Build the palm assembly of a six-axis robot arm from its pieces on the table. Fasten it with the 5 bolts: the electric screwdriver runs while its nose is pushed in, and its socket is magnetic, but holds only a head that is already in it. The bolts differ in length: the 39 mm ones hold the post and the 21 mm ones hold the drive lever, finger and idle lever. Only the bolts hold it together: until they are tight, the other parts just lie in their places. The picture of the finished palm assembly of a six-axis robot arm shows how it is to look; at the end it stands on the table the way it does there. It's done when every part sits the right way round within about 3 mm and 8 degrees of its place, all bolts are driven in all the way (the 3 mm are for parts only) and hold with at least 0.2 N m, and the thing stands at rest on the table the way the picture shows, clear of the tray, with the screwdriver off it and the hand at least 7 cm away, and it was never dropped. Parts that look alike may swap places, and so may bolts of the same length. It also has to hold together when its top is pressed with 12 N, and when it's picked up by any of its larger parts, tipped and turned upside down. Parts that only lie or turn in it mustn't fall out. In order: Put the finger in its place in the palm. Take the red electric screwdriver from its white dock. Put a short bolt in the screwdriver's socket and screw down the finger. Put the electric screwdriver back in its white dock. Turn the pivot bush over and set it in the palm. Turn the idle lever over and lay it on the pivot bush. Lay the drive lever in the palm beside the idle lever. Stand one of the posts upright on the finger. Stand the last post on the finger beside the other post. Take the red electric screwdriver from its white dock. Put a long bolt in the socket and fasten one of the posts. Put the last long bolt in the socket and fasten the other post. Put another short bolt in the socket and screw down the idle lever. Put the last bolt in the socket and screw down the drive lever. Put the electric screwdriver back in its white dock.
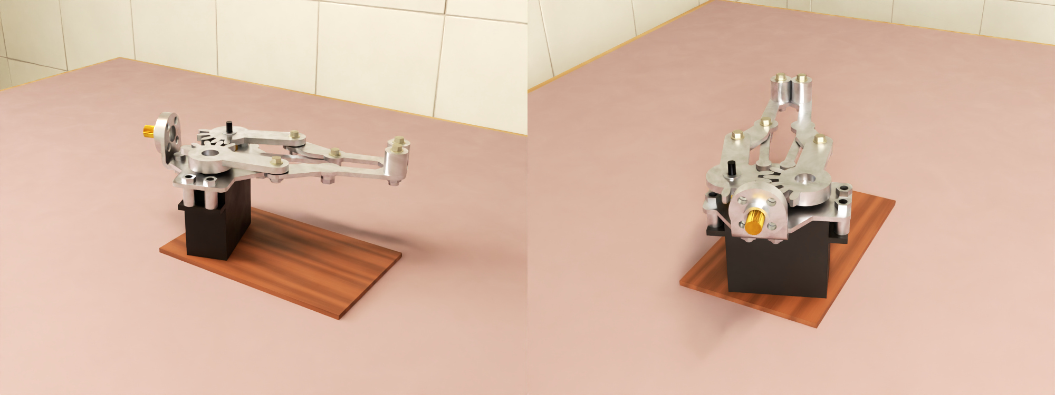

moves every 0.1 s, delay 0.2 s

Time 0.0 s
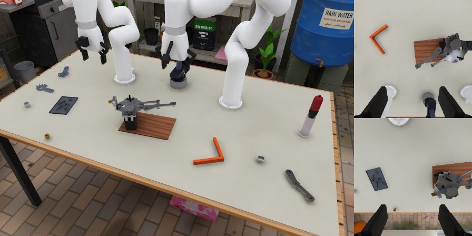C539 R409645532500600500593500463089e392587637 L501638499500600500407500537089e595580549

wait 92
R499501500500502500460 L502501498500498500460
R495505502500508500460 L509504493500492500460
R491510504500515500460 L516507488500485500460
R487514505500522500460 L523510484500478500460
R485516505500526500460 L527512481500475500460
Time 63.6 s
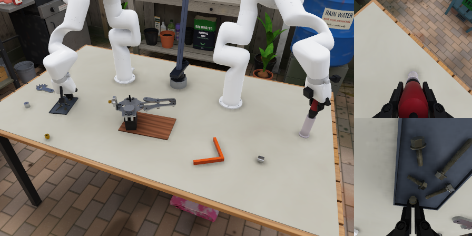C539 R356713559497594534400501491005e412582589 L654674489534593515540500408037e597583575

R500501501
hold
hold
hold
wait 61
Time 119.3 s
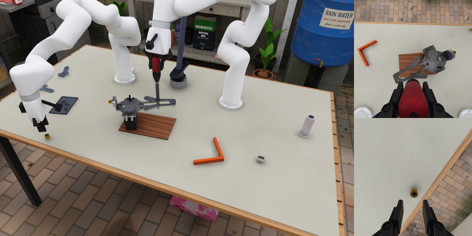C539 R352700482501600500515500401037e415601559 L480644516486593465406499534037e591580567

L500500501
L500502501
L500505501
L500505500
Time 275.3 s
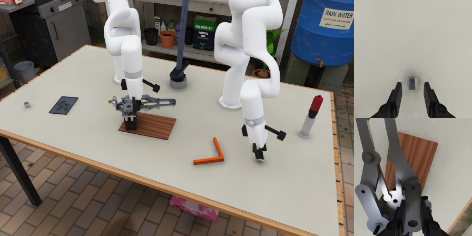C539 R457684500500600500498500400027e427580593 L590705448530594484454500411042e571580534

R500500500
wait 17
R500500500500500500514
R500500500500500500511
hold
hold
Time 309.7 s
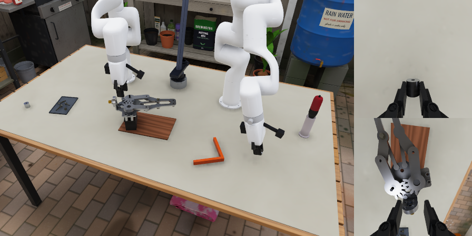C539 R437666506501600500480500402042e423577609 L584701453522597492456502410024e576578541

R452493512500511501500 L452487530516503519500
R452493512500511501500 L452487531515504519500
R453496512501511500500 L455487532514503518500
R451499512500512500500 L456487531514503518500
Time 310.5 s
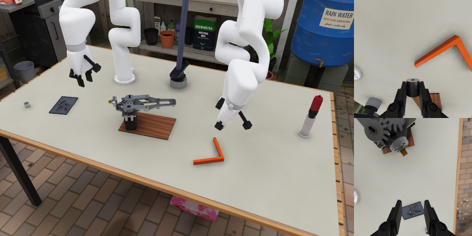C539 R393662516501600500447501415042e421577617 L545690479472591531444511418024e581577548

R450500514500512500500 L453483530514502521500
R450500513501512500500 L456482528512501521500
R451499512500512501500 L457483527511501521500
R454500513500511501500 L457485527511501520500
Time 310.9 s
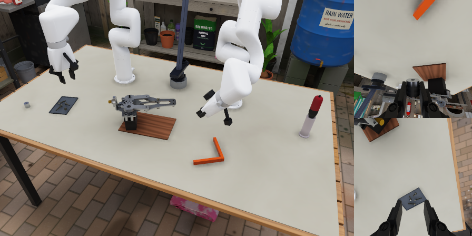C539 R372662522501600500433501426042e419577614 L525682492450572548438509422024e580577547

R455504513500511500500 L458486527512501520500
R456510514500512500500 L461488526511500519500
R459519513500512501500 L471497520508500514500
R461528511500512501500 L482508514505500509500
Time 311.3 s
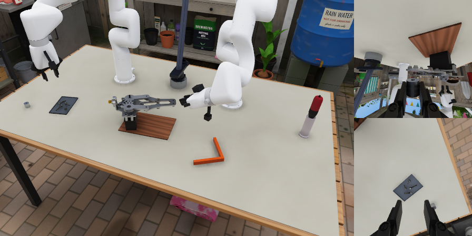C539 R352663528501600500421501439042e415577608 L507676503434546559435502424024e574578543

R463532511500512500500 L492511506
R463531511500511500500 L497508502
R461531511500512501500 L500504499
R461531509499512501500
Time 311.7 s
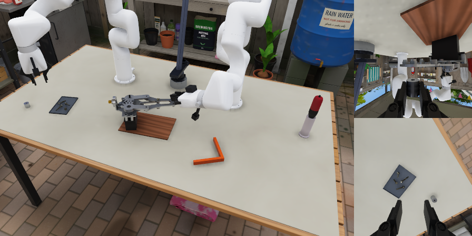C539 R334675533501600500411501455042e409580598 L500678508429534562434499425024e568579539

R462529509499511501500
R463528510500511501500
R464529509500511500500
R465529510499511500500
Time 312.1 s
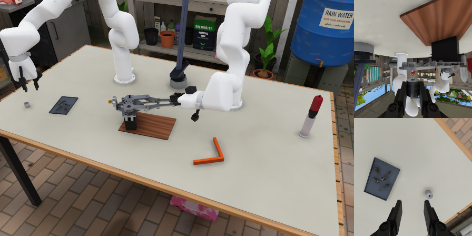C539 R318688537501600500404501471042e399586587 L500678508429535561434500424024e568579538

R474522507499508501500
R487512504500504501500
R495504500
hold
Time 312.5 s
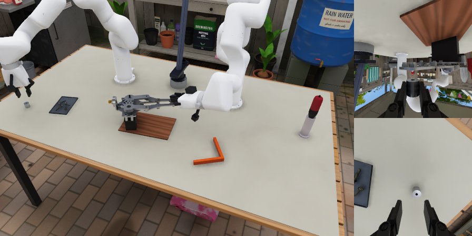C539 R305699541501600500401501484042e391592581 L500678508429535561435500424024e568579538

hold
hold
hold
hold
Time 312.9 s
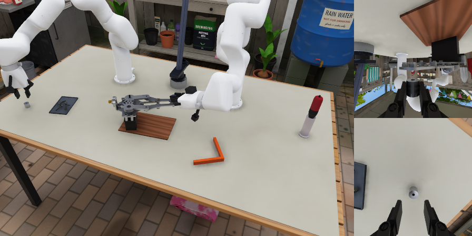C539 R304699541500600500401500485042e391592581 L500678508429535561434500424024e568579538

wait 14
L500502501
L499504502501500501500
L499505502
L500505500
L500506499
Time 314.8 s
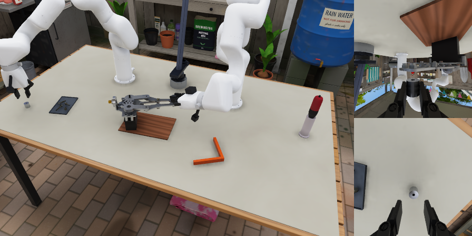C539 R304699541500600500401500485042e391592581 L500680509429534562434500425024e566579537

L500506500
L499505500
L499505499
L500504500
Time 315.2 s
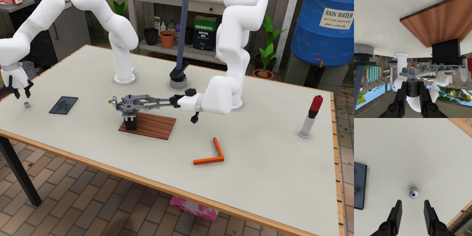C539 R304699541500600500401500485042e391592581 L500682508429534562434500424024e564580536

L500502500e495501500
L500502500
L500500500
hold
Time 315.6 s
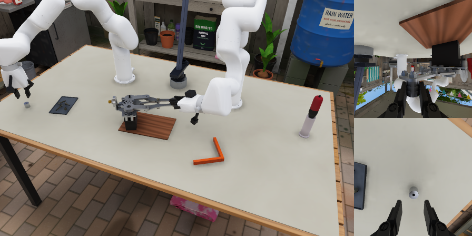C539 R304699541500600500401500485042e391592581 L500683508429533562435500424024e562580535

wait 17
L500500500500500500515
L500500500500500500511
hold
hold
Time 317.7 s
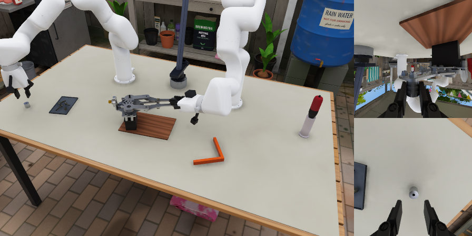C539 R304699541500600500401500485042e391592581 L500683508429534562434500424024e563580535

hold
hold
hold
hold
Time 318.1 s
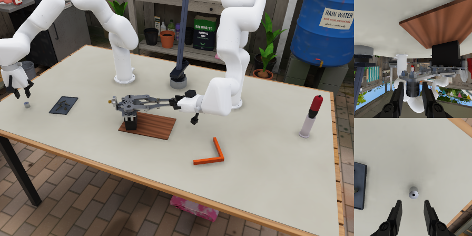C539 R304699541500600500401500485042e391592581 L500683508429534562434500424035e563580535

L501499499
L505498496
L510495491
L517491484
L521489481
L517492486
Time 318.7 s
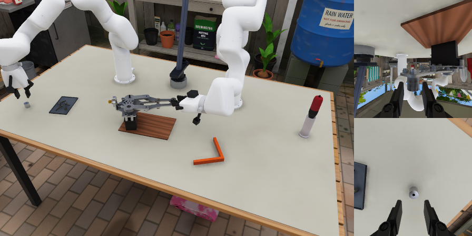C539 R304699541500600500401500485042e391592581 L504681505429534561435500424035e564580535

L509496493
L503499497
hold
hold
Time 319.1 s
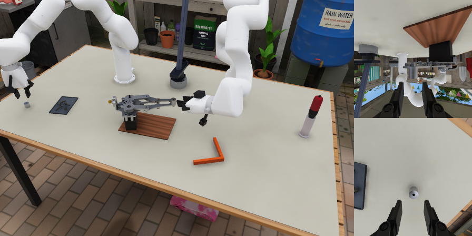C539 R304699541500600500401500485042e391592581 L509679500429534561435500424035e565580534

hold
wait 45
R500503500
R500510500
R500519501
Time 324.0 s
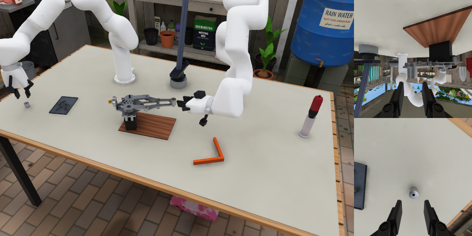C539 R304699541500600500401500485042e391592581 L509679500429534562434500424035e564580534

R499523501 L501500500
R498521501
R499517500
R499512500
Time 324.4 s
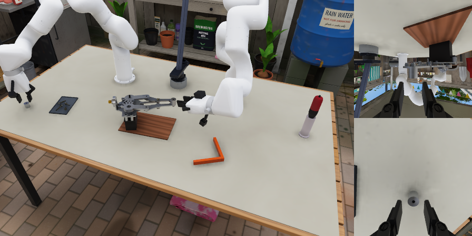C539 R304708541501600500401501485042e388595579 L509679500429534562434500424035e565580534

R500506500
R500502500
hold
hold
